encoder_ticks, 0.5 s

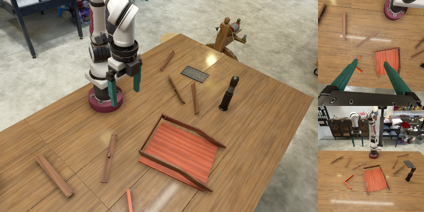R joints 26 8 83 -34 107 -60, 319 -155 362, 0 0 -100, 0 100 0, 80. Camera 682 -484 829, -41 56 -72, 75 65 8
2344,2143,2993,1660,3269,1363,80

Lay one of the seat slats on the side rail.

2350,2139,3036,1686,3216,1359,40
